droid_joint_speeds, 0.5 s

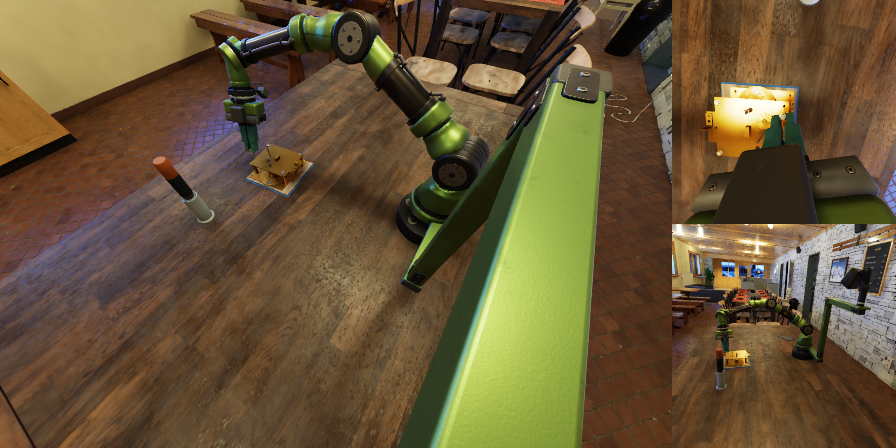R joints 4 54 19 56 -25 91 -130, 540 105 100, -12 28 -95, 94 35 -1, 8. Camera 19 441 534, 30 -46 -83, -84 -55 0

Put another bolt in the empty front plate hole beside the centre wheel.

[-0.01, 0.01, 0.01, 0.02, 0.02, -0.05, 0.00, 1.00]
